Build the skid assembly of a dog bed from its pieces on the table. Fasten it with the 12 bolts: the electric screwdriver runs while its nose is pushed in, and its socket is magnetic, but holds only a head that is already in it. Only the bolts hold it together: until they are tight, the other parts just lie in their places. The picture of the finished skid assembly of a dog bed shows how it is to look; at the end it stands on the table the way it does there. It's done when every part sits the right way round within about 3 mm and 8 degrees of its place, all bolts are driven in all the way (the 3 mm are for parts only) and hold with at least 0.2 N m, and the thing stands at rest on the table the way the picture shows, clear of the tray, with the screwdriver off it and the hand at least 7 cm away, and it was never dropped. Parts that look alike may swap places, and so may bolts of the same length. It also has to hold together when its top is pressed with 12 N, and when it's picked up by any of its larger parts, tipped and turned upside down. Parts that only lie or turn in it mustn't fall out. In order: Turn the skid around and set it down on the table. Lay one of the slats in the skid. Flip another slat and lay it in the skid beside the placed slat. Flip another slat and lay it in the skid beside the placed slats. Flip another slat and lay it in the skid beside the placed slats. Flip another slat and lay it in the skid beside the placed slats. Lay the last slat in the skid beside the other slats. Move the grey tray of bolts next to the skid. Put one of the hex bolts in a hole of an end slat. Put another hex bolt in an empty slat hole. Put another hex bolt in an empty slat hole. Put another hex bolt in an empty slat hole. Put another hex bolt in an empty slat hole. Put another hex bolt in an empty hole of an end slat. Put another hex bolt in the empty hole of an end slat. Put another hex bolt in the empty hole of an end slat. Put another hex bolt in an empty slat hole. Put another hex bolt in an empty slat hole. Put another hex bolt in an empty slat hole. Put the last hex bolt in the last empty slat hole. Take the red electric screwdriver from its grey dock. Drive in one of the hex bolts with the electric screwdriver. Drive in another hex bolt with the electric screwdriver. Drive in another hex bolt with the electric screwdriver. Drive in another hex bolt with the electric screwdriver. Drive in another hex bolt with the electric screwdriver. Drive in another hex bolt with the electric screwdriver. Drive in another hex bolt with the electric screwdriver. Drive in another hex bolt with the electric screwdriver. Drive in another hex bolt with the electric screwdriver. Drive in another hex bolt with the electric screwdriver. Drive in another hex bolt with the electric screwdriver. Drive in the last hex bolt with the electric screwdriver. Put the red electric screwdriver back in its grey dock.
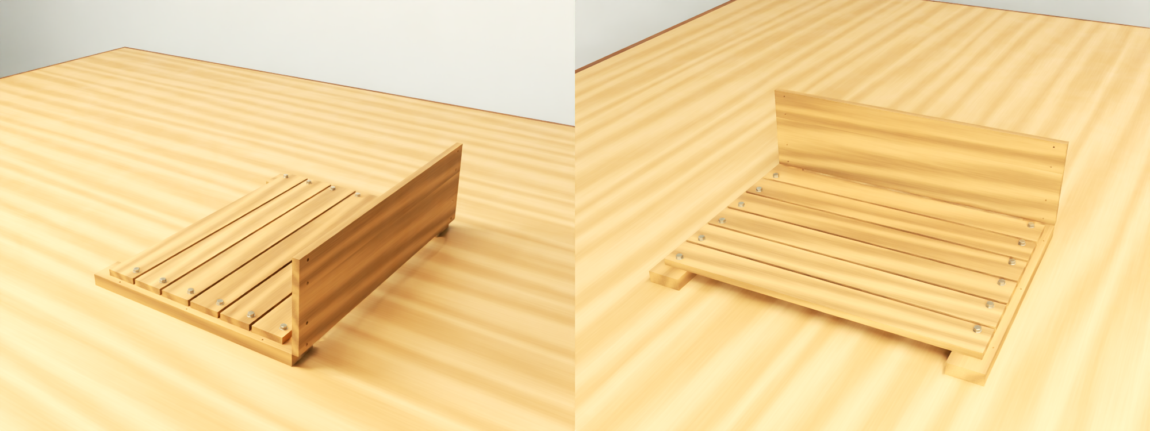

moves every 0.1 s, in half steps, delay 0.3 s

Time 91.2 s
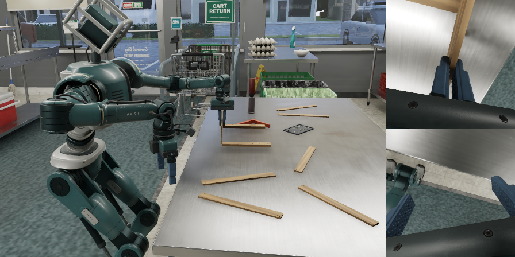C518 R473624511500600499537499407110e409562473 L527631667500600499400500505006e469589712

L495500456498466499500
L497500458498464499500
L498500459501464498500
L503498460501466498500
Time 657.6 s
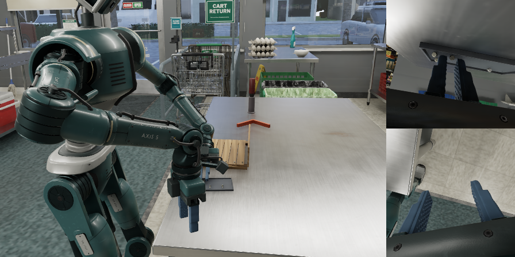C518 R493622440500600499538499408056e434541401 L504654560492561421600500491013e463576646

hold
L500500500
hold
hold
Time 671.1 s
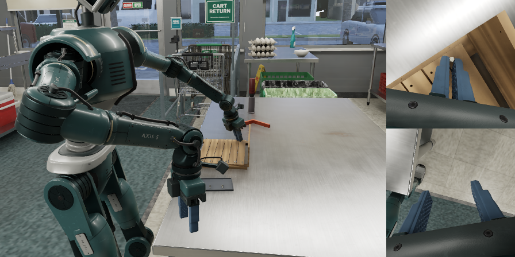C518 R493622440500600499538499408056e434540401 L550651661532592523559500419006e471558651

hold
hold
hold
hold
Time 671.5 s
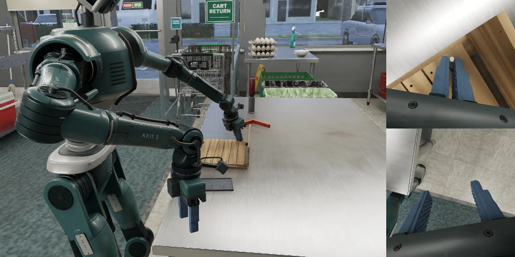C518 R493622440500600499538499408056e434540401 L550651661532592523559500419006e471558651

hold
hold
hold
hold
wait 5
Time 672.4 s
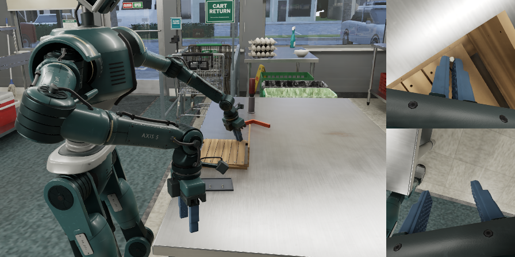C518 R493622440500600499538499408056e434540401 L550651661532592523559500419006e471558651

hold
hold
hold
hold
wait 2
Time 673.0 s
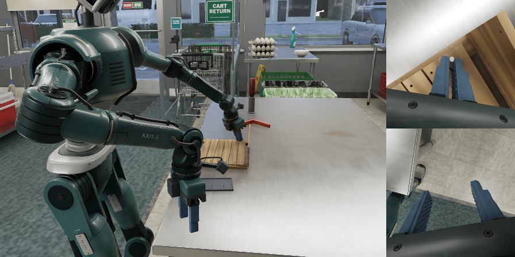C518 R493622440500600499538499408056e434540401 L550651661532592523559500419006e471558651

L500500500500500500515
L500500500500500500507
hold
L501484498499498502500
L500464497496496505500
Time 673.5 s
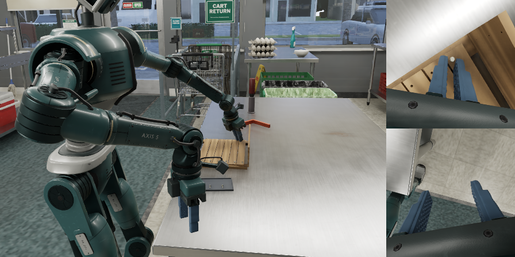C518 R493622440500600499538499408056e434540401 L550651661531592524559500420018e471558651

L491462477491490511500
L475476447484484518500
L465486425480480523500
L459492412480480523505
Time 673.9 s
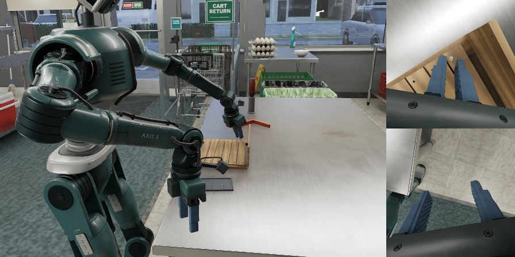C518 R493622440500600499538499408056e434540401 L549646659527594521563500422013e470555653

L457496405479480521500e508496497
L457496405477480520500
L456498407475478520500
L453500407475478520500
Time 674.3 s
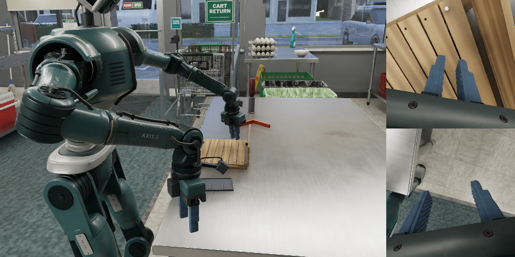C518 R493622440500600499538499408056e434541401 L541643641508599510574500432018e471554652

L453500407476480519500
L455498406474480518500
L456500407473480516500e498506499
L458502408471480515500
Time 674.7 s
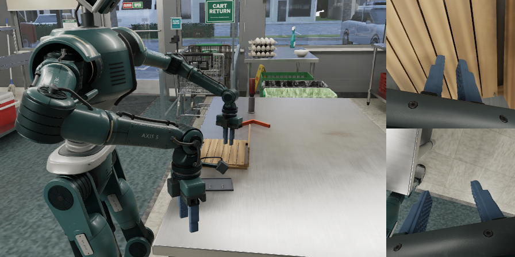C518 R493622440500600499538499408056e434541401 L531643620493599491584501445018e471555652

L459498409471480512500
L458496408471480512505
L458498408471480512500
L456500410471480509500
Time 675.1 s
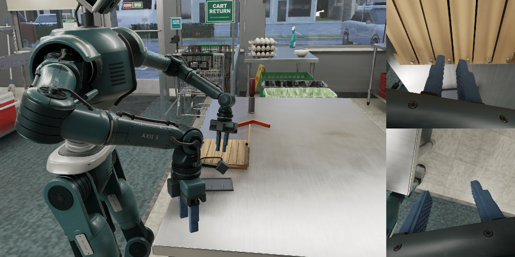C518 R493622440500600499538499408056e434541401 L521643600485594469591501459018e470558652

L455498411471478509500e487512502
L457496412469478508500
L457498412469480505500
L457500412469480505500
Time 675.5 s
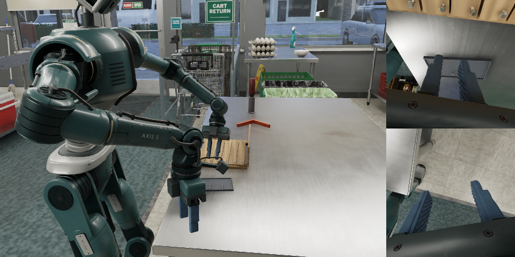C518 R493622440500600499538499408056e434541401 L511642579485584447597501474023e468561652

L460508418470480504503
L463520426472482502500
L475532449480486501500
L487540478489492501496
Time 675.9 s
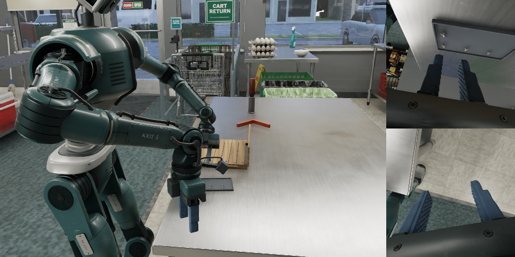C518 R493622440500600499538499408056e434541401 L502643560492569428599501489023e464567651

L495532496494496500500
hold
L500502500
hold
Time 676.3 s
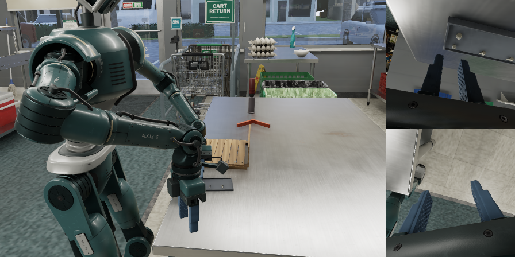C518 R493622440500600499538499408056e434541401 L498650554497561420600501496022e461575648

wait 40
L500502497500502500493
L502506489500506500500
L504510483500510500492
L503512484500510500500
